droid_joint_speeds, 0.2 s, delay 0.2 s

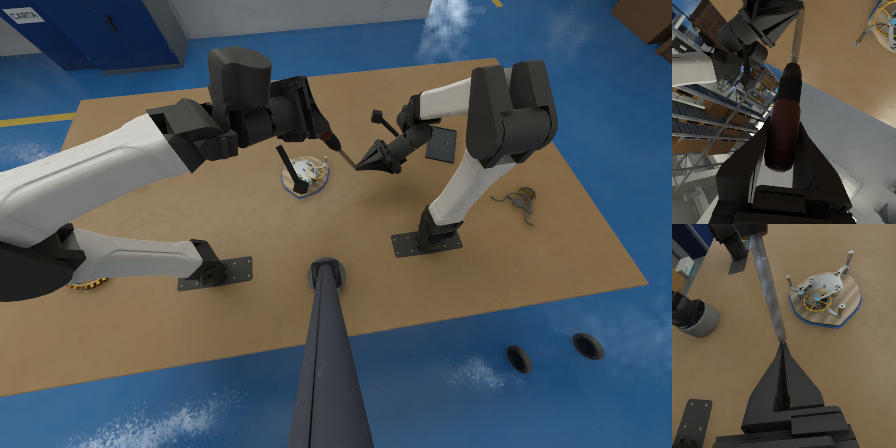R joints 2 6 129 60 37 79, 275 -132 102, -17 79 -58, 98 14 -10, 1. L joints 59 -19 115 17 102 33, 275 -31 258, 64 -66 -39, 50 75 -44, 34. Camera -103 -9 621, 38 -6 -92, -15 -99 0

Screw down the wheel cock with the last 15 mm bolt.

[-0.02, -0.01, 0.00, 0.03, -0.02, 0.01, 1.00, 0.00, 0.00, 0.00, 0.00, -0.01, 0.01, 0.67]
